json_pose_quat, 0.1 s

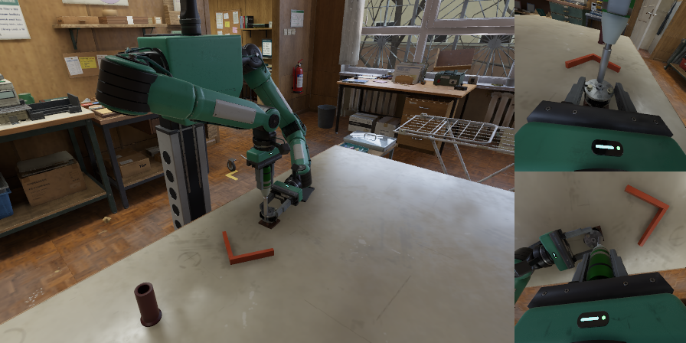R 481 -79 168, 1 1 -100, 0 -100 -1, 37. L 479 -51 53, 8 -98 -19, -100 -8 0, 56. Base. Camera 1014 -663 602, -62 64 -45, 72 69 -2
{"right": {"position": [0.481, -0.079, 0.168], "rotation": [0.005, -1.000, -0.002, -0.003], "gripper": 0.037}, "left": {"position": [0.479, -0.051, 0.053], "rotation": [0.431, 0.569, -0.522, 0.467], "gripper": 0.056}, "base": [0.000, 0.000, 0.000]}

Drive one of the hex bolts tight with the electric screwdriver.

{"right": {"position": [0.480, -0.079, 0.163], "rotation": [0.006, -1.000, -0.002, -0.003], "gripper": 0.027}, "left": {"position": [0.479, -0.050, 0.053], "rotation": [0.430, 0.570, -0.521, 0.467], "gripper": 0.046}}
